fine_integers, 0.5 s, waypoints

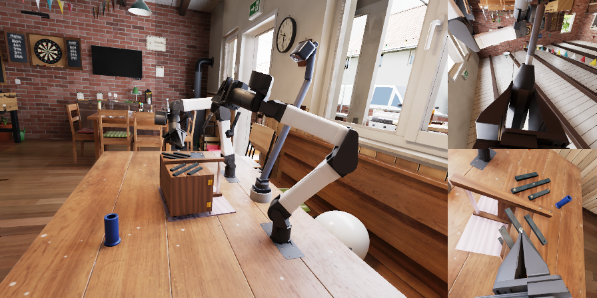R 362 -126 229, 0 74 -67, 81 40 44, 1. L 255 54 442, 36 -91 18, 88 40 26, 34. Camera 474 923 483, -28 -93 -24, -96 27 7
36184,-12588,22869,-11646,-23026,-10190,144,25454,5394,44216,9591,10693,-7639,3416

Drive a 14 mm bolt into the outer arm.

32881,-1942,27492,-10868,-20160,-9698,0,25440,5372,44197,9596,10694,-7649,2336
